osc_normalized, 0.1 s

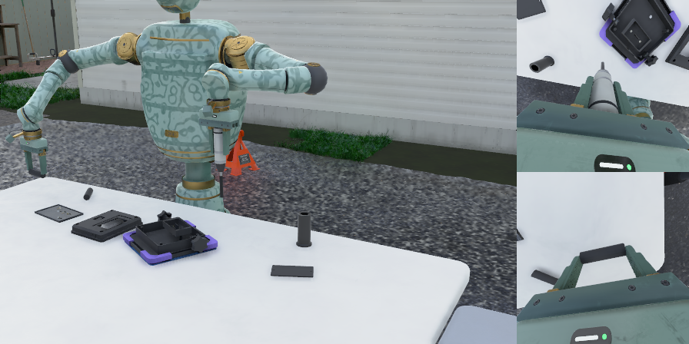R 319 -520 92, 0 0 -100, -12 -99 0, 79. L 349 342 285, -1 0 -100, 0 -100 0, 34. Base. Camera 1780 1327 742, -82 -49 -29, -51 86 -1

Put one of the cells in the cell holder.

[0.000, -0.002, -0.001, 0.000, 0.000, 0.000, -0.18, 0.000, -0.002, 0.001, 0.000, 0.000, 0.000, 1.00, 0.000, 0.042, 0.000]
